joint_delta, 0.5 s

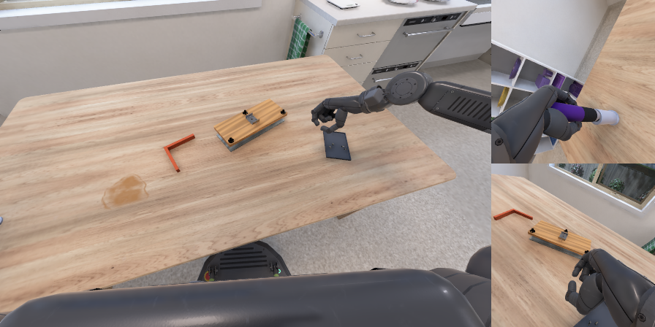R joints 112 71 -115 104 112 -41 -2, 481 -269 156, -13 28 -95, 87 49 2, 2, tips 17 35 106, 18 59 107, 6 43 74, -10 40 66, -22 39 60. L joints 93 98 -86 73 55 -82 52, 261 794 173, -25 -1 -97, -18 -98 5, 8, tips 16 -33 124, 24 -63 126, 6 -49 120, -10 -43 56, -22 -42 51. Torso joints 241. Base. Head -3 53. Camera 107 -3 555, 53 -4 -85, -6 -100 1

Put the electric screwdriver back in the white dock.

R500500500500499500501499t500500500i500500500m500500500r500500499l500500500 L501500500498504501499492t506478492i497521492m500500500r500500500l500500500 B500500500
